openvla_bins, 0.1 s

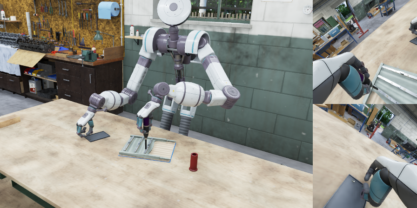R -472 216 1866, -3 94 34, -72 22 -66, 0, tips 24 43 133, 27 73 135, 9 54 93. L -65 147 1631, 2 94 35, 72 -25 65, 22, tips 21 -31 153, 35 -72 154, 8 -75 153. Base. Camera 1608, 3 -94 -33

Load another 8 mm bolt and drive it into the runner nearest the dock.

128 128 128 128 128 128 0 128 128 128 128 128 128 128 128 128 128 128 128 128 128 128 16 128 128 128 128 128 128 128 128 128 128 128 128
